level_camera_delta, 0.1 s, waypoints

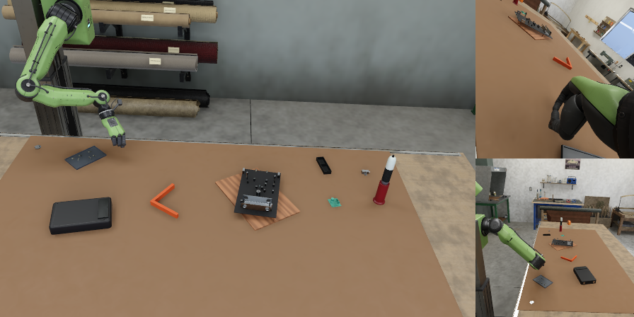R -465 1150 1581, 3 100 -8, 60 -8 -80, 0, tips 17 39 106, 19 51 108, 6 45 63, -10 43 56. Base. Camera 1953, 3 60 80, 100 -4 0

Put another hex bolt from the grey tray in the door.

R501501500500500500500t501505497i501494496m500500501r500500500 B577500500
